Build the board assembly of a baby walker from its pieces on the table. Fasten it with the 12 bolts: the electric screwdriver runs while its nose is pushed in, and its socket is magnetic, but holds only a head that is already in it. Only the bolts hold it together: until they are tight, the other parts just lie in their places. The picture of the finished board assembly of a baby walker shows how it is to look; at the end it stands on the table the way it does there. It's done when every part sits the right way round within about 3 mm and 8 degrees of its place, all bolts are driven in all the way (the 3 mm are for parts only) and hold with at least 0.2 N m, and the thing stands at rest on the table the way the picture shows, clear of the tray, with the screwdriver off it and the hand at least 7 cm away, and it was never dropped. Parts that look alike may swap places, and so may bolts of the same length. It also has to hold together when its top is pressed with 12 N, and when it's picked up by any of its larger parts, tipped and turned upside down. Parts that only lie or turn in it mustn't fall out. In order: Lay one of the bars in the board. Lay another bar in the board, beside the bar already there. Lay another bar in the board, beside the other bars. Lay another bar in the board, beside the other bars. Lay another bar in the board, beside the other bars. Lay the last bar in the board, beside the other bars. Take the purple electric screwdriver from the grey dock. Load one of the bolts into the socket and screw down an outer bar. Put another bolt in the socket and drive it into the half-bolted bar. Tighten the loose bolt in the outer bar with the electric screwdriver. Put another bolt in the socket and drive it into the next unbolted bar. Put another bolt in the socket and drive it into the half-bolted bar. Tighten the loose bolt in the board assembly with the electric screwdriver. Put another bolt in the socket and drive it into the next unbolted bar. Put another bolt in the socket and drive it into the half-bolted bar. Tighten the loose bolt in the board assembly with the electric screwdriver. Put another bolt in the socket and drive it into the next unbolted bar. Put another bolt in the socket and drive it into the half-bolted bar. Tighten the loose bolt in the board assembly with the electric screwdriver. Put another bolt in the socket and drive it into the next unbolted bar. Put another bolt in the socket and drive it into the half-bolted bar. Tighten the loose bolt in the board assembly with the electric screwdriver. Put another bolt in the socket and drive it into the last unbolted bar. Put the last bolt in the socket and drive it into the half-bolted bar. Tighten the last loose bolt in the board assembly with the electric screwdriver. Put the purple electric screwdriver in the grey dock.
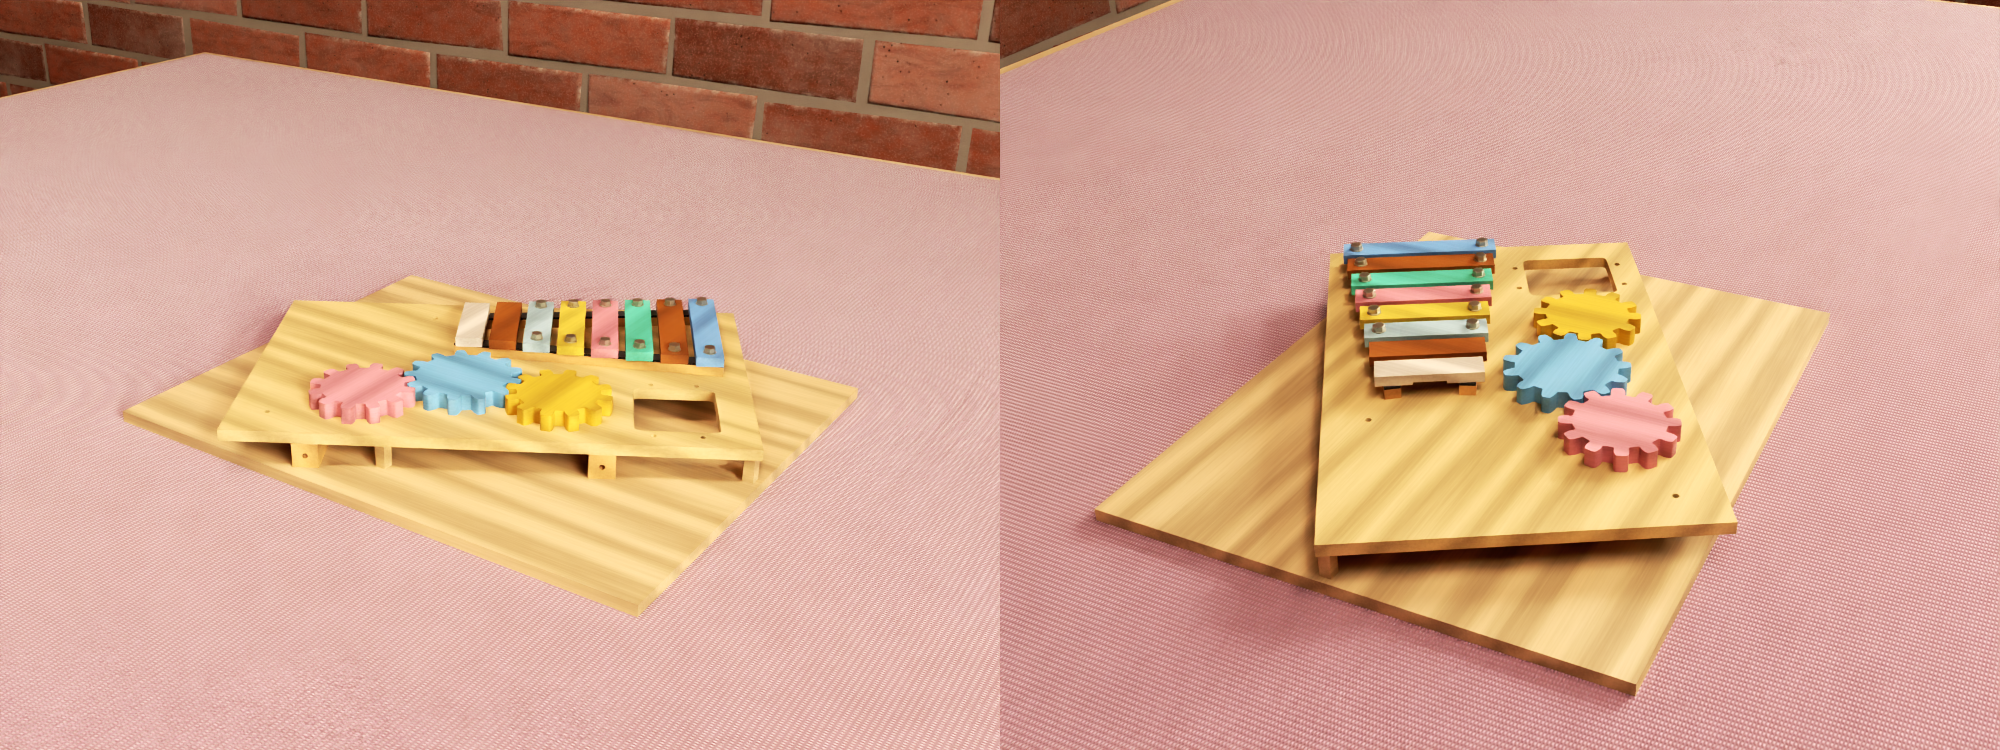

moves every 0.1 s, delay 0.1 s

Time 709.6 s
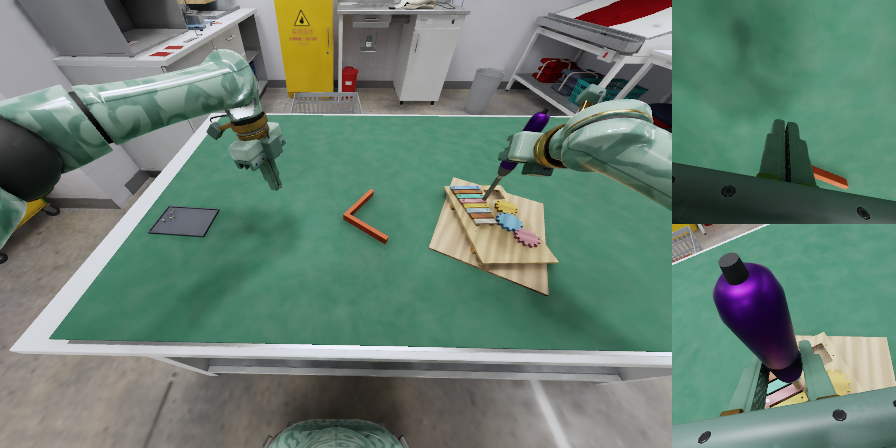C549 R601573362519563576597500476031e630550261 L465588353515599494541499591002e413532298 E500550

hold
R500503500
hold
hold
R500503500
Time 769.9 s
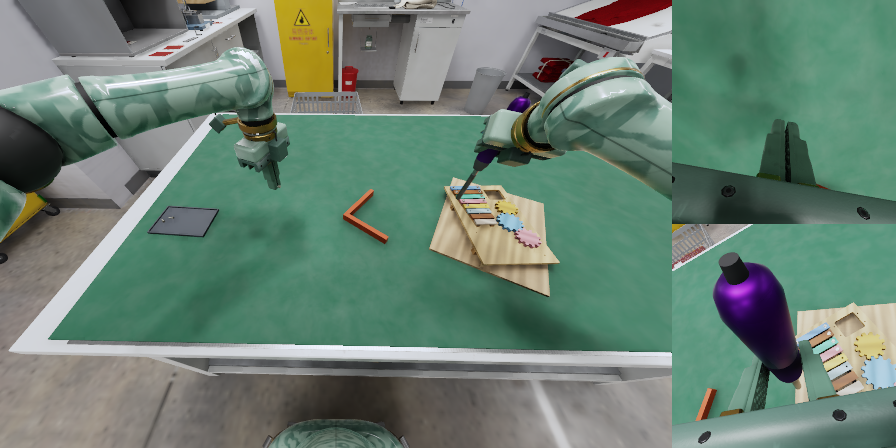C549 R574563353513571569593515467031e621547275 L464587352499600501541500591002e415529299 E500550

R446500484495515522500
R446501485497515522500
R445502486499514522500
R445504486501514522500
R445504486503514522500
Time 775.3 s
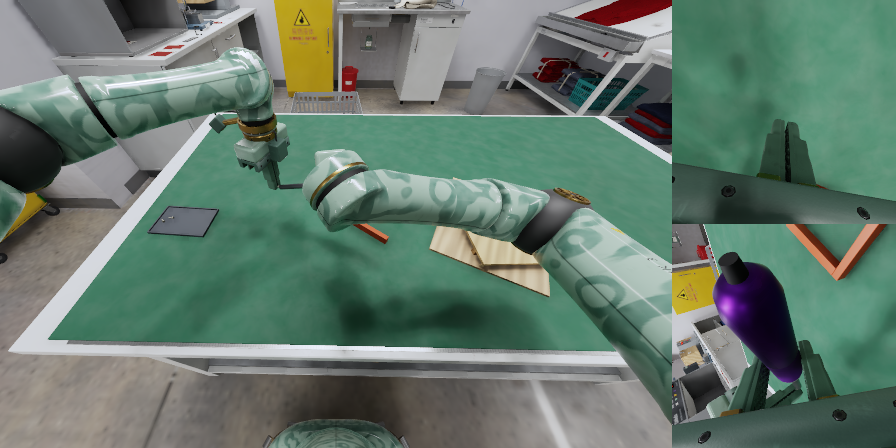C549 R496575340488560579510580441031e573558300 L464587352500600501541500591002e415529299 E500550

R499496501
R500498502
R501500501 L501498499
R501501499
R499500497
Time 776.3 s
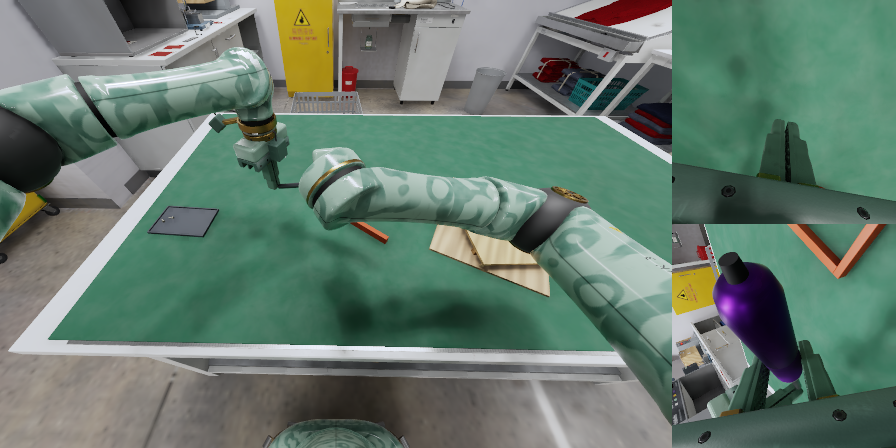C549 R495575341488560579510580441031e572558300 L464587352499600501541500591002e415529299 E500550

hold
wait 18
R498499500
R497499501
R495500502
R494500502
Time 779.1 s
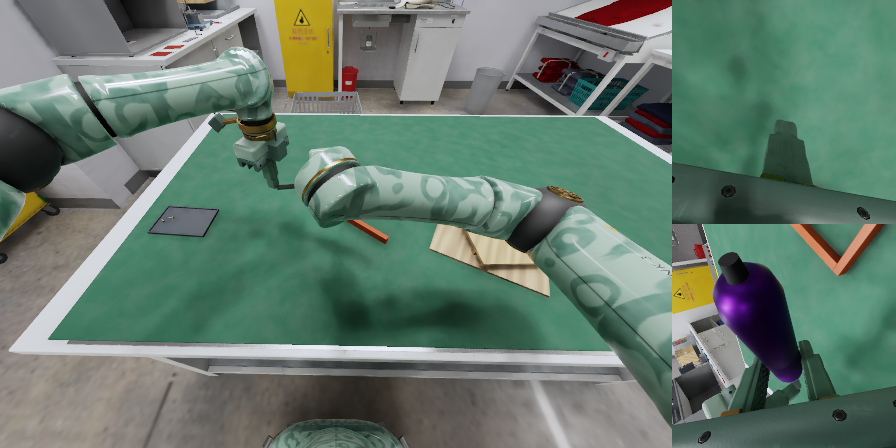C549 R494576342488561579511579440031e571558300 L464587353499600501541499591000e415529299 E500550

R500499499500500500500 L500499499500500500500
hold
hold
hold
hold
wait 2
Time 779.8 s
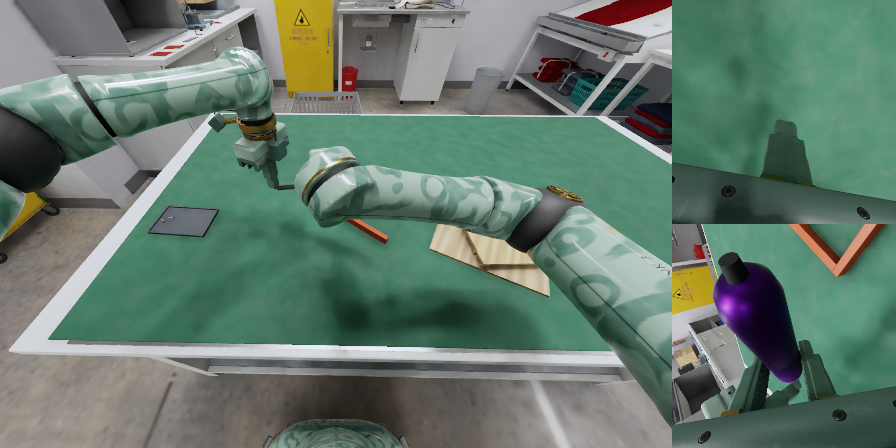C549 R494576341488561578511579440031e571558300 L464587353499600501541500591000e415529299 E500550

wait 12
L500499499500500500514
L500499499500500500509
hold
hold
R500498499
hold
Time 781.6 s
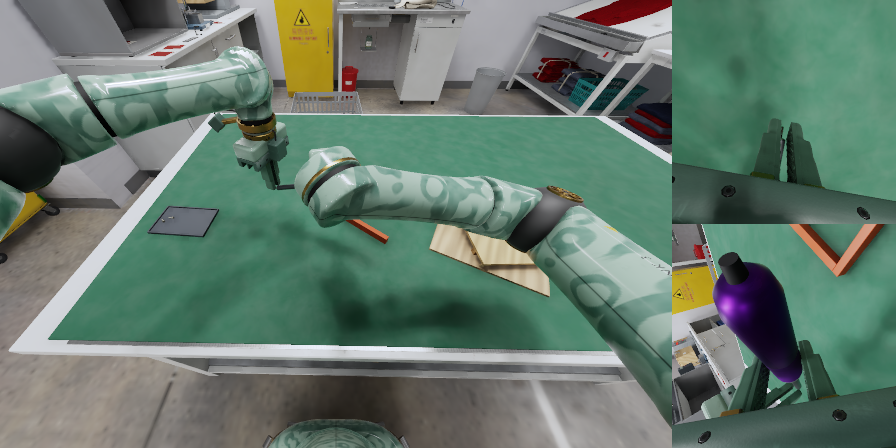C549 R494576341488561578511579440031e571558300 L464587353499600501541500591008e415529299 E500550

hold
R505496497
R509494495
R512493494
R512494495
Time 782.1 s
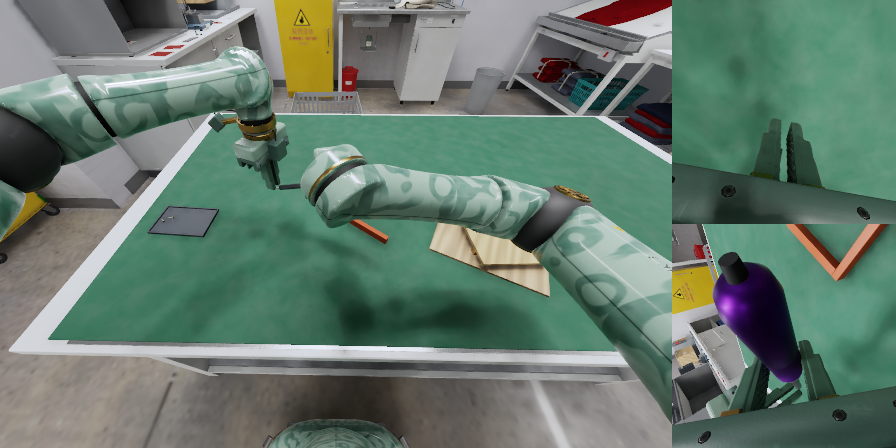C549 R497574340488561578511579440031e573558300 L464587353499600501541500591008e415529299 E500550

R507496497
hold
hold
hold
hold
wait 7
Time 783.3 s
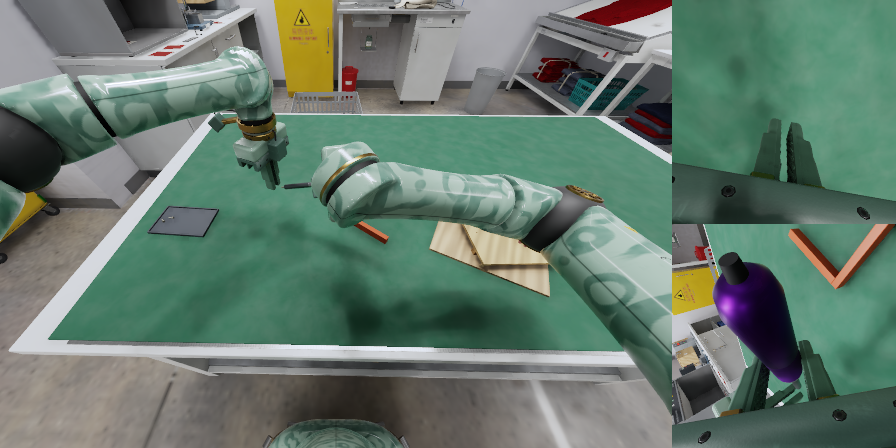C549 R499573340488561578511579440031e576557299 L464587353499600501541500591008e415529299 E500550

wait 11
R502497499500499499500 L498499500
R511491501499497497500 L488500503
R521484503497495494500 L476502505501501502500
R531478505495494490500 L463503501502503504500
R539473506494492488500 L455505495503505506500
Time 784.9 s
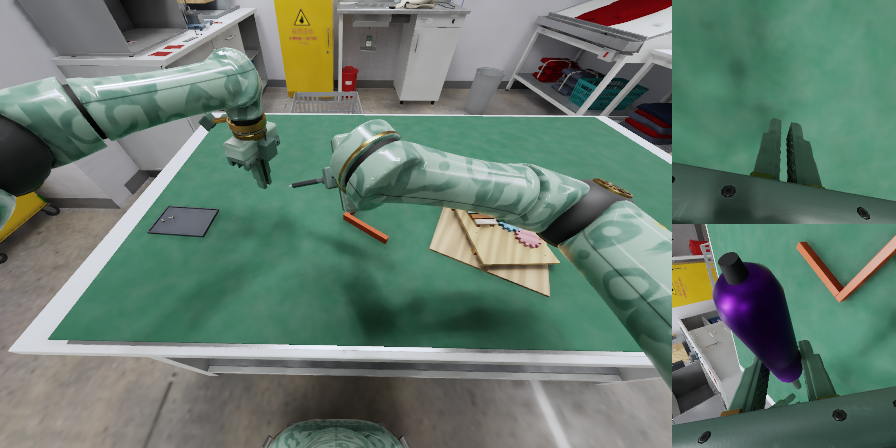C549 R508568341489566575523575438031e583551299 L454588354496600502543500590008e410530297 E500550

R544470505494491487500 L447505493504506507500
R547471505494491486500 L445506493504506508500
R549475506495491485500 L444508494504506508500
R549480507496491484500 L445511495504506508500
R550483506496490483500 L445512496504506508500
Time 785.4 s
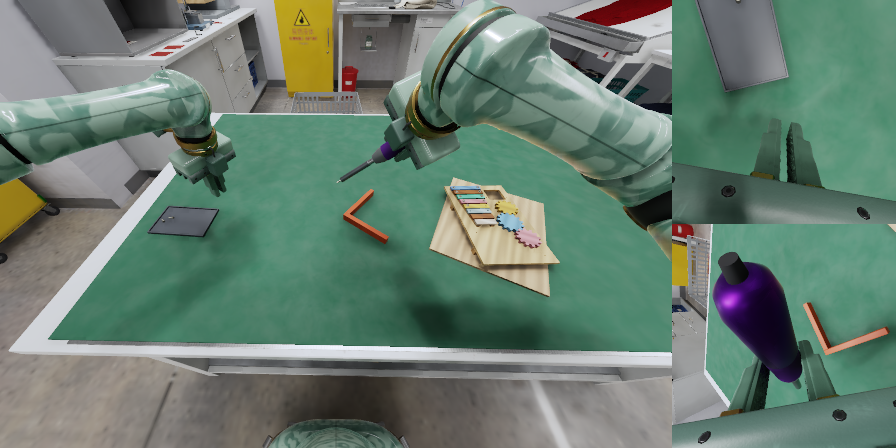C549 R533554345495576565553557437031e601540293 L424592351483598512553499585008e391533286 E500550

R551485505497490483500e524496484 L446513498505506507500
R552488507499490483500 L448514497505506507500
R553492508500490482500 L450514496505506507500
R554497509501489482500 L452515496505506507500
R554500510502489483500 L456515495505505506500
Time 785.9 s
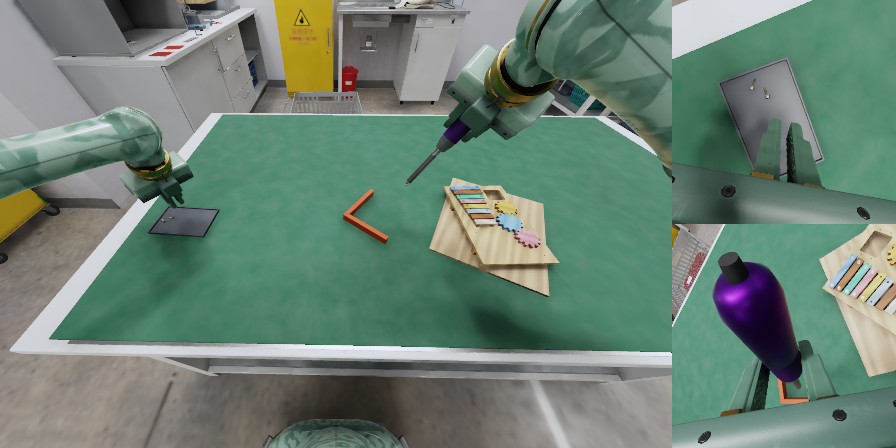C549 R562550349507577563580534450031e614541283 L395601350472593523563500578008e378539273 E500550

R553504511503490483500 L464513495504504505500
R551508511504490483500 L475509497503503504500
R551512512505490483500 L487504498
R549515512505490484500
R543518510505491487500 L500499499
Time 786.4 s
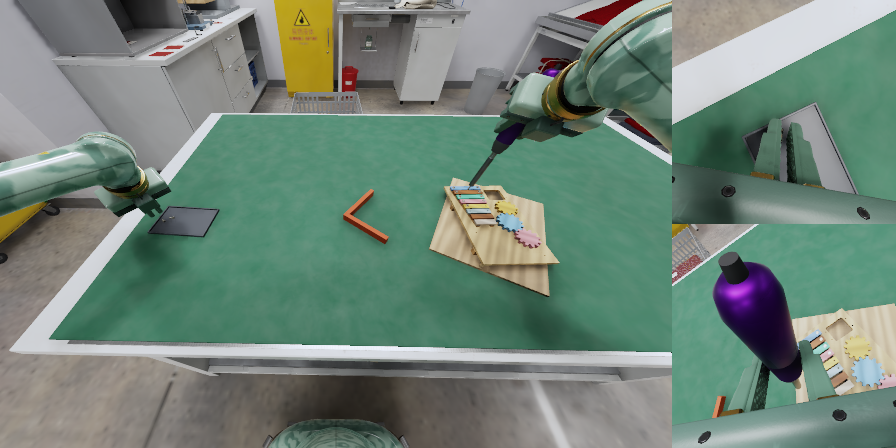C549 R590556356517568571595508469031e625549269 L383605349468590528566500575008e374542267 E500550

R534519507505493490500
R519520503503496494500
R506519500
R500511499
hold
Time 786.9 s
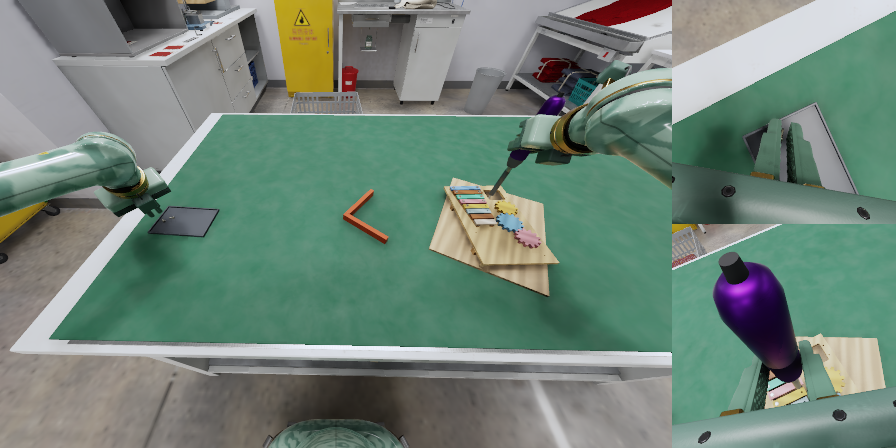C549 R600566358519564575597500476031e629552261 L383605349468590528566500575008e374542267 E500550

R499499498
hold
R500499499
hold
hold
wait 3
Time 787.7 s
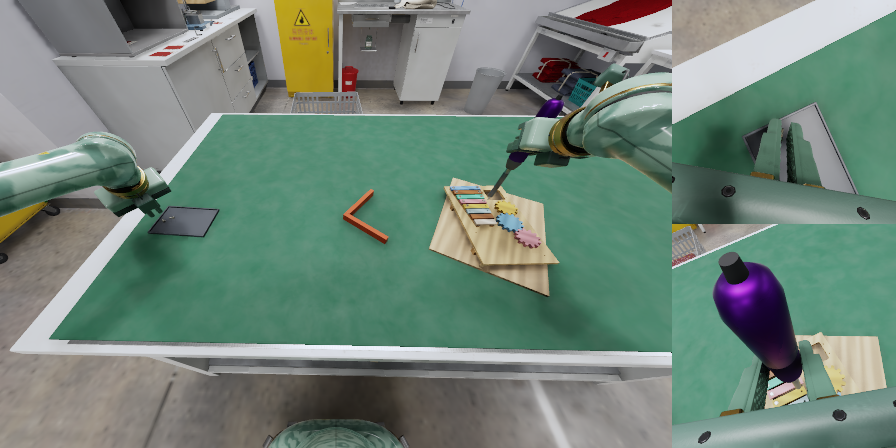C549 R600566358519564575597500476031e629552261 L384605349468590528566500575008e374542267 E500550

hold
hold
hold
hold
hold
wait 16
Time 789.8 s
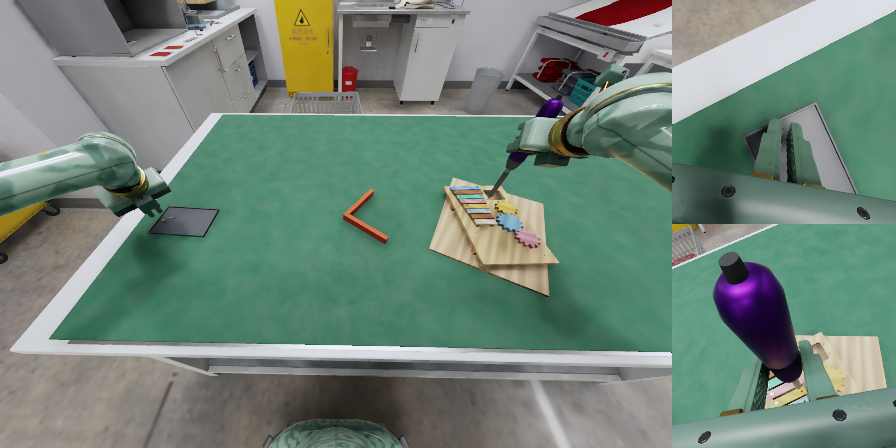C549 R600566358519564575597500476031e629552261 L384605349468590528566500575008e374542267 E500550

hold
hold
hold
hold
hold
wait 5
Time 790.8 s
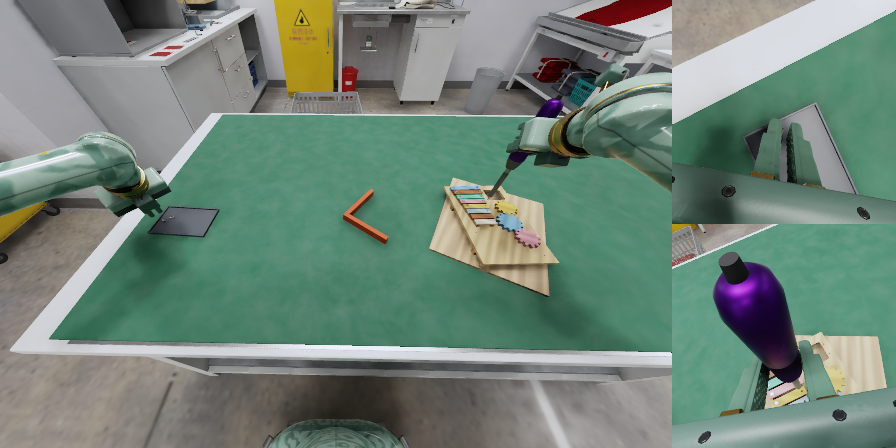C549 R600566358519564575597500476031e629552261 L384605349468590528566500575008e374542267 E500550

hold
hold
hold
hold
hold
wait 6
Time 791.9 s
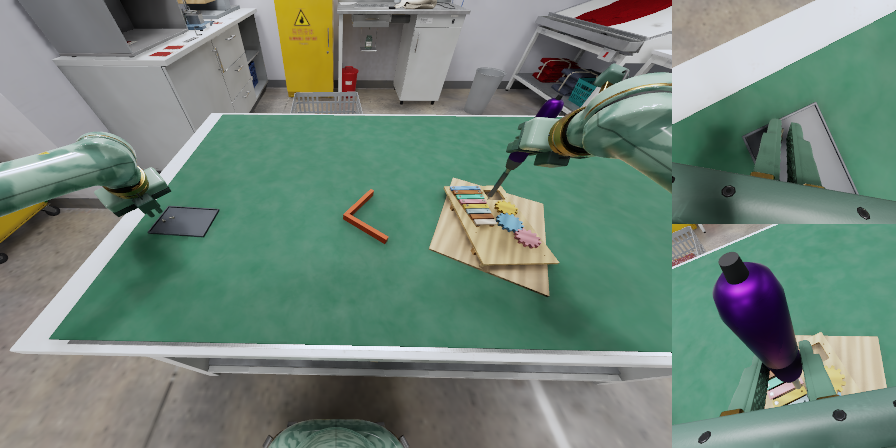C549 R600566358519564575597500476031e629552261 L384605349468590528566500575008e374542267 E500550

hold
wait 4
R500501498 L500502500
R501506495 L500509500
R501508494 L500513500
R501507496 L500510500
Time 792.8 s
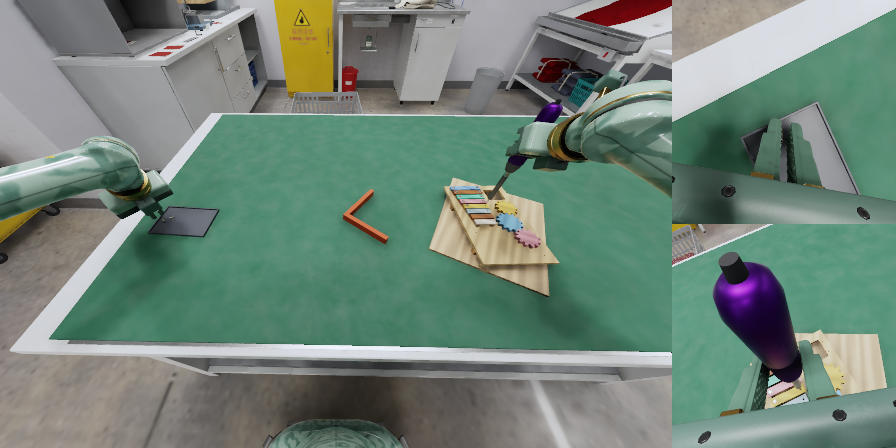C549 R600568357519564575597500476031e630553259 L384609349468590528566500575008e375543268 E500550

R501504498 L500508500500501500500
L500507500
L500504500
hold
L500500499
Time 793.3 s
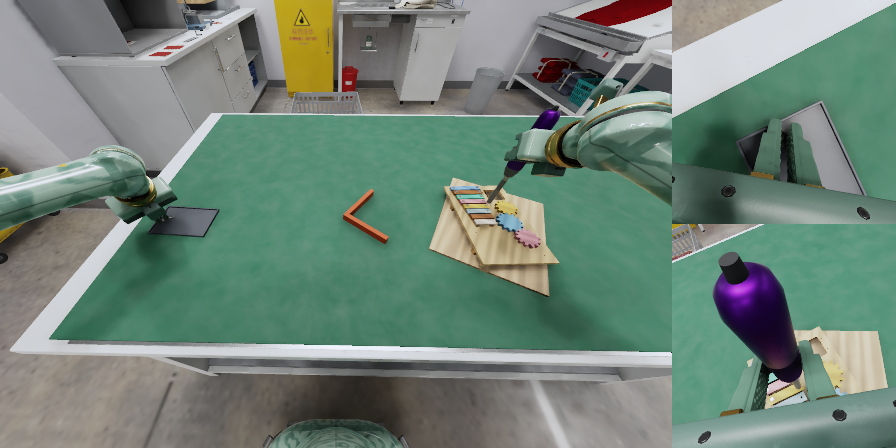C549 R600570357519564575597500476031e630553258 L384612349468590528567500574008e375544268 E500550

L500500499500500500497
hold
L500500499500500500497
hold
hold
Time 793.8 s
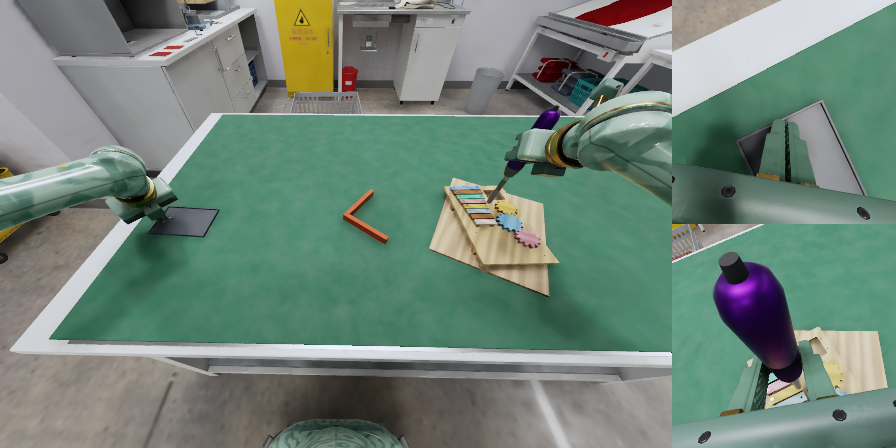C549 R600570357519564575597500476031e630553258 L384612349468590528567500574002e375544268 E500550

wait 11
R499499499
hold
R500499499
hold
R500499500
R499500499
R499500498
R500499497
R502498498
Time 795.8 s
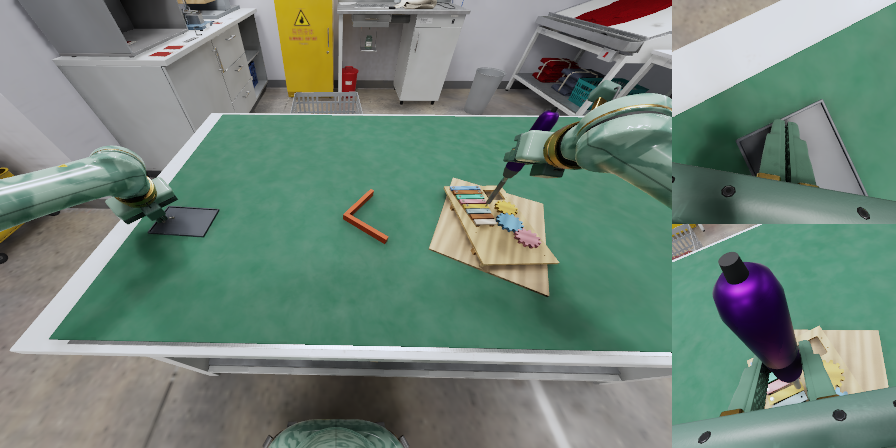C549 R600570357519564575597500476031e630553258 L384612349468590528567501574002e375544268 E500550

R502499500
R500500502 L500500500
hold
R499499499
hold
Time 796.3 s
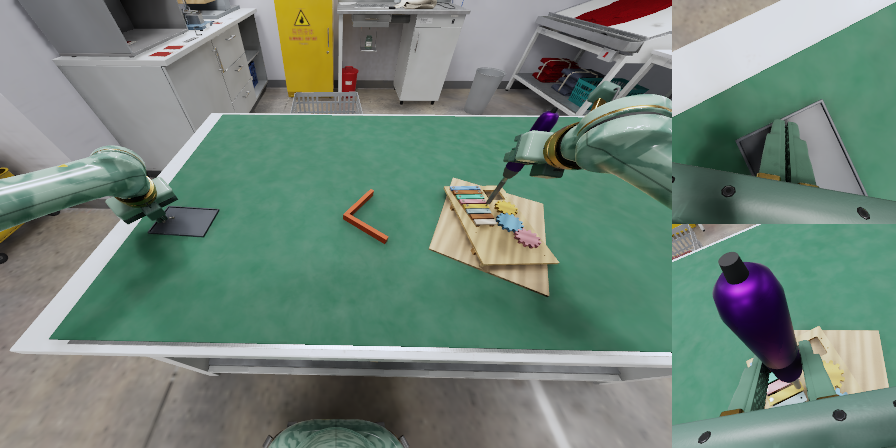C549 R600571357519564575597500476031e630553258 L384612349468590528567501574002e375544268 E500550

hold
hold
hold
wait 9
R500499499 L500492499
R500500500 L501480499
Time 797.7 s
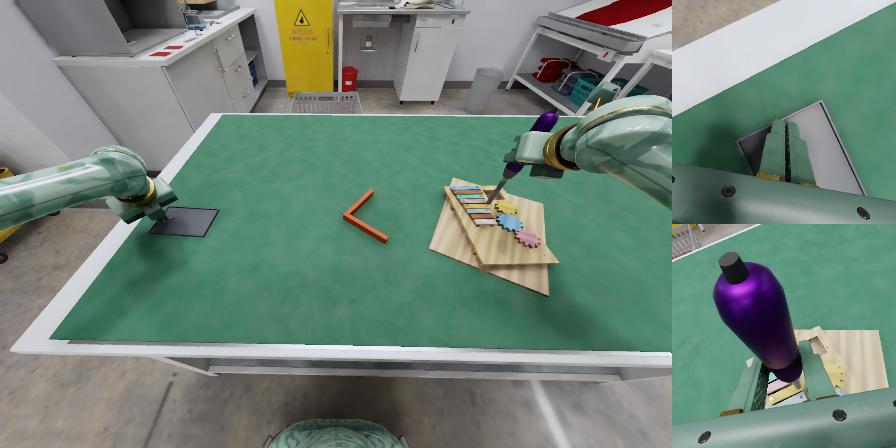C549 R600571357519564575597500476031e630553258 L384611349468590528567501574002e375544268 E500550

R500501500 L510471500500499499500
R500501498 L523469501499497499500
R500501498 L535473502498496498500e511486517
R501499500 L544480502497495498500
R500499501 L548485502497495497500
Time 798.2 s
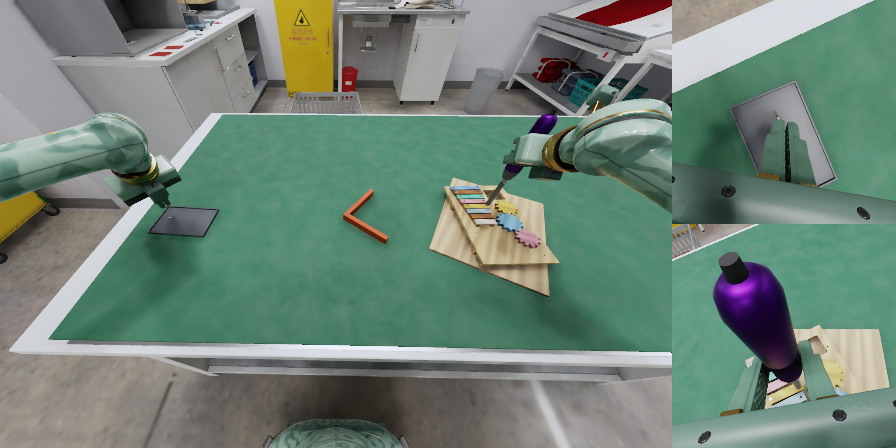C549 R600572357519564575597500476031e630554258 L395597350469592526563500577002e377539271 E500550

R499500501 L550485501498495497500
R498500499 L550485501498494497500
R499499497 L550487501498494497500
R501499497 L549489502498495497500
R502499498 L550490502498495496500
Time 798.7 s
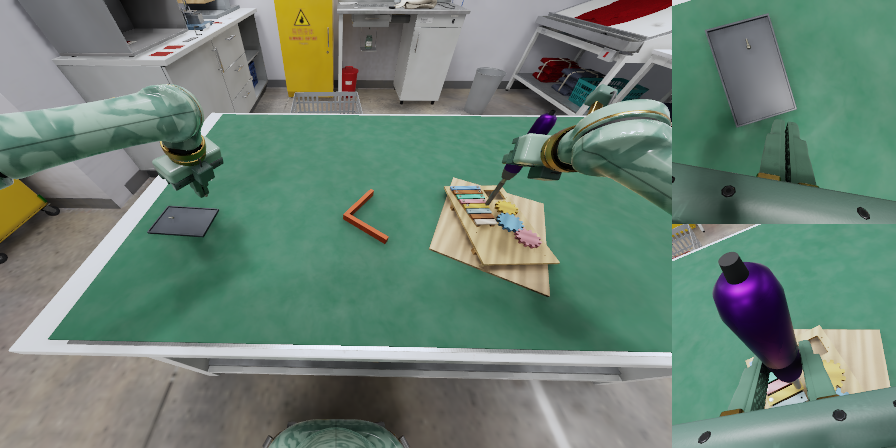C549 R600572357519563575597500476031e630554257 L426589351472594518554500584002e393532287 E500550

R501499500 L551492503498494496500
R500499502 L551494503498494496500
R499500501 L551496502499495497500
R499500499 L551498501499495497500
R500500498 L544499501499495497500
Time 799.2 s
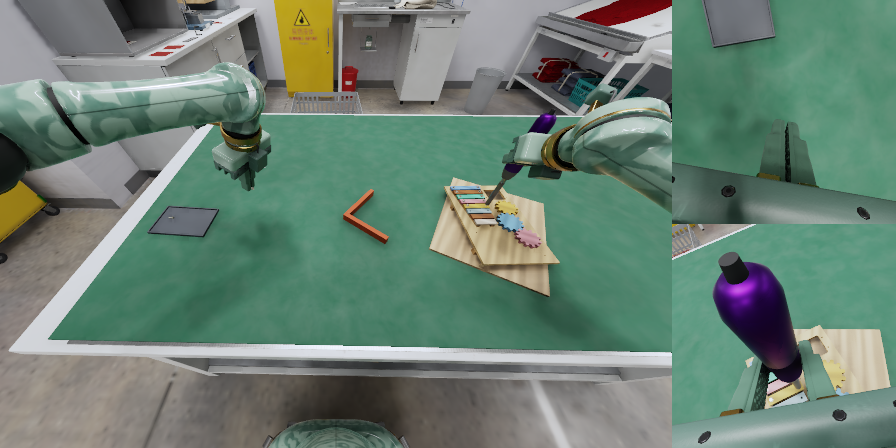C549 R600572357519564575597500476031e630554258 L454587352476597511545500589002e413528298 E500550

R500501499 L533499501499496497500
R499502499 L520499501
R499503499
hold
hold
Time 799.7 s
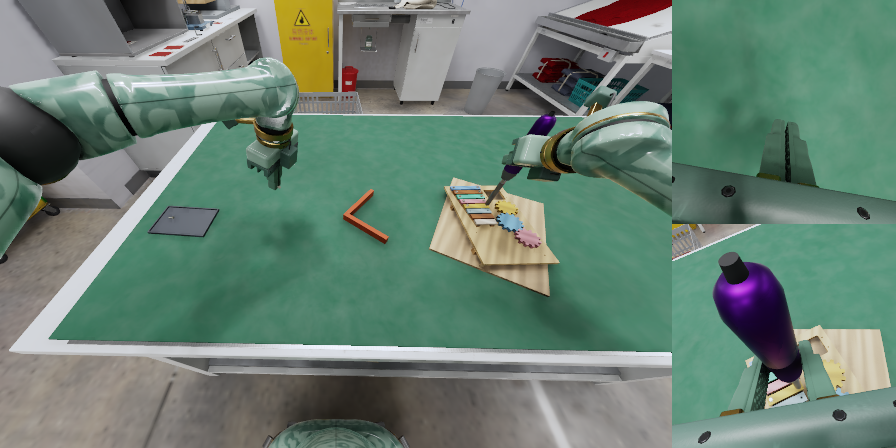C549 R600572357519563575597500476031e630554258 L464587353479597510541500591002e421528300 E500550

hold
R500503499
hold
hold
R500503499
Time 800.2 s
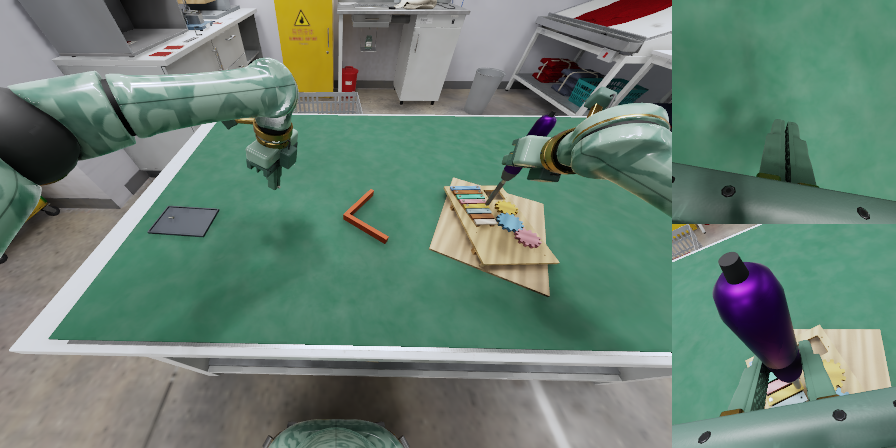C549 R600572357519563576597501476031e631554258 L464587353479597510541500591002e421528300 E500550

hold
R500503499
hold
hold
R500503499
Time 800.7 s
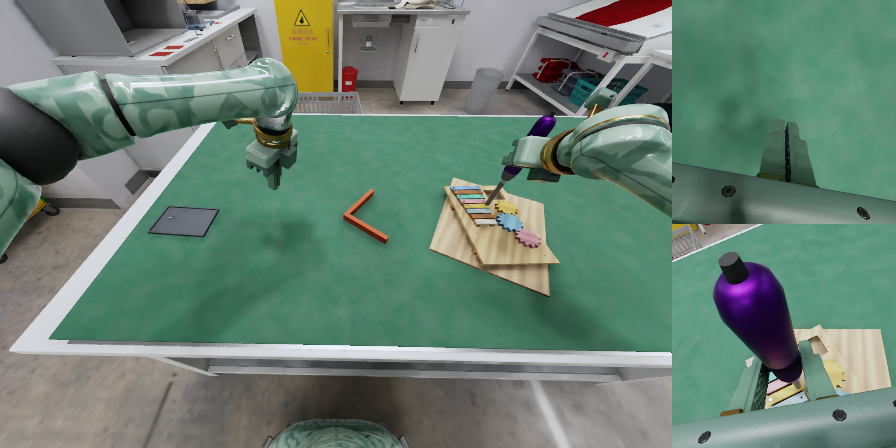C549 R600572357519563576597501476031e631554257 L464587353479597510541500591002e421528300 E500550

hold
hold
hold
R501503500
R501503499
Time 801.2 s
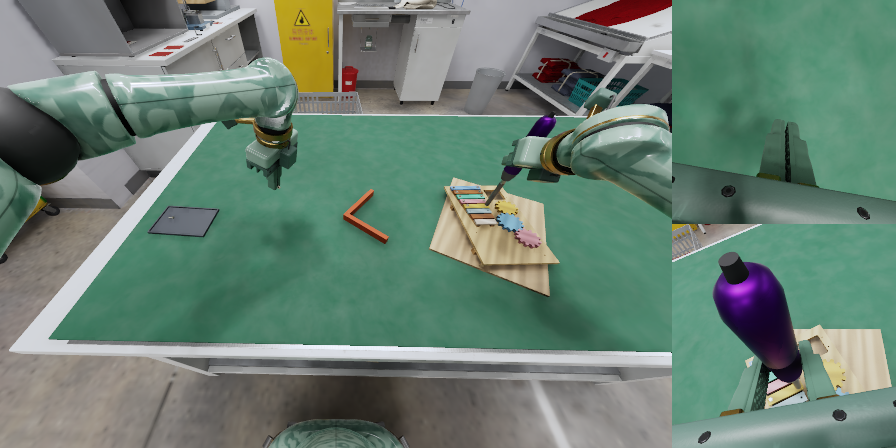C549 R600573357518563576597501476031e631554257 L464587353479597510541500591002e421528300 E500550

R500503499
hold
hold
hold
hold
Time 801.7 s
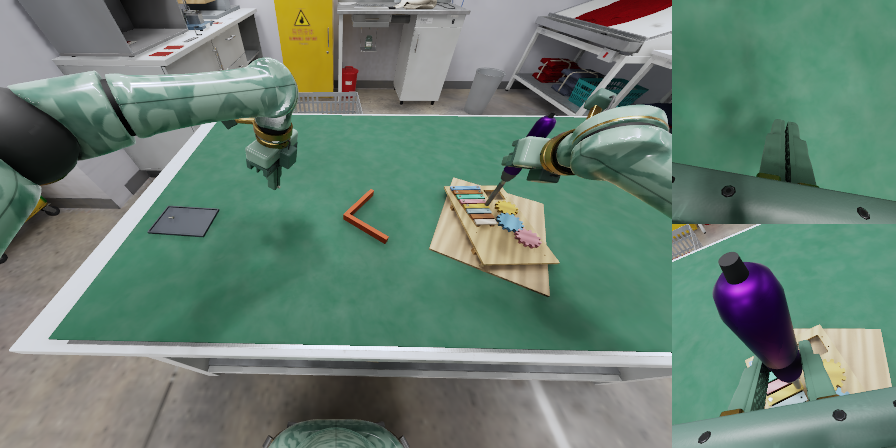C549 R600573357519563576597501476031e631554257 L464587353479597510541500591002e421528300 E500550

hold
hold
hold
hold
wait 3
R500503499
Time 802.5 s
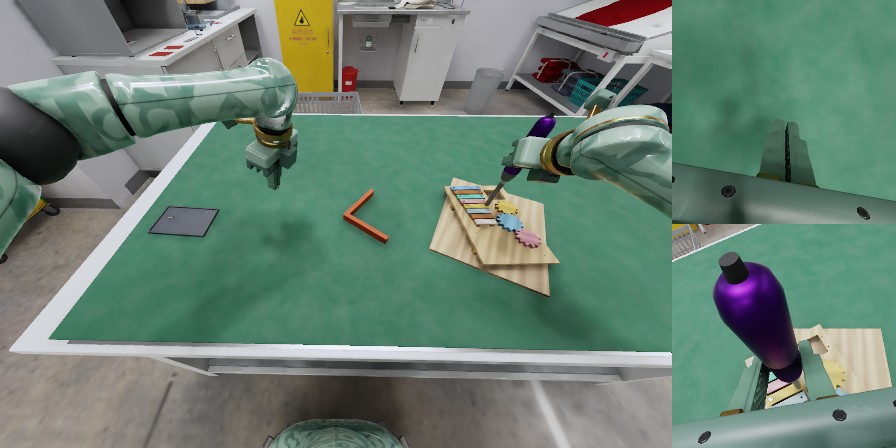C549 R600573357519563576597501476031e631554257 L464587353479597510542500591002e421528300 E500550

R500504499
hold
R500504499
hold
R500504500
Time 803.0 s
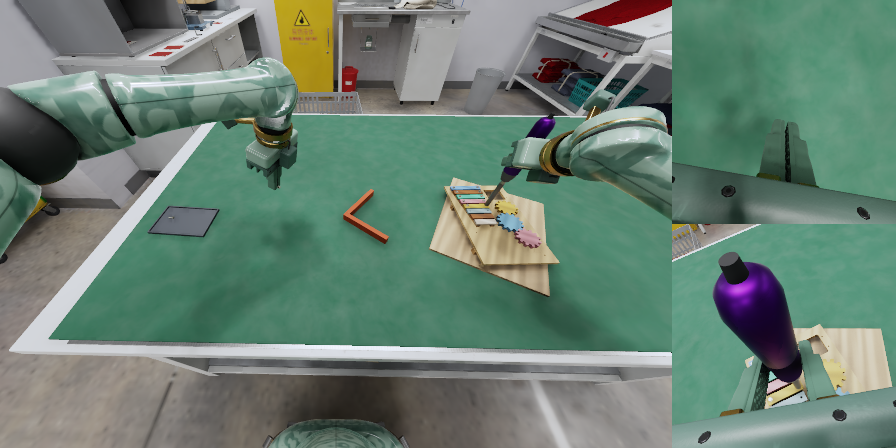C549 R600573357519563576597501476031e631554257 L464587353479597510542500591002e421528300 E500550

hold
hold
hold
hold
R500504500
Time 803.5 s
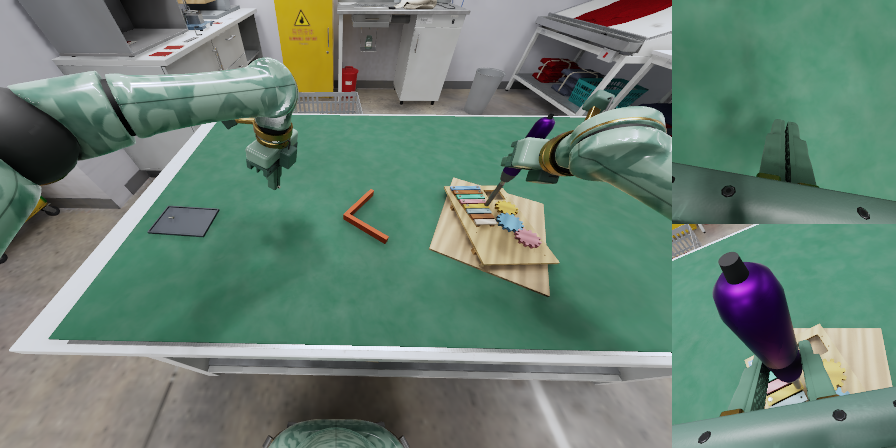C549 R600573357519563576597501476031e631554257 L464587353479597510542500591002e421528300 E500550

hold
hold
hold
hold
R501504500
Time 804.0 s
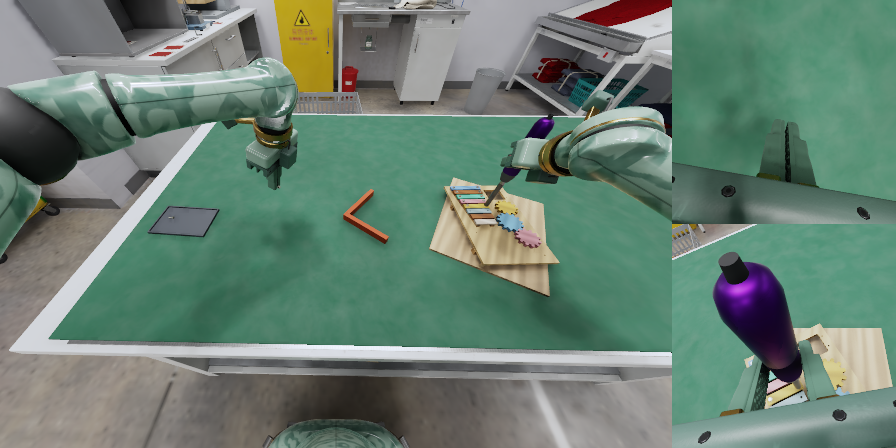C549 R600573357519563575597501476031e631554257 L464587353479597510542500591002e421528300 E500550

hold
R500504499
hold
hold
hold
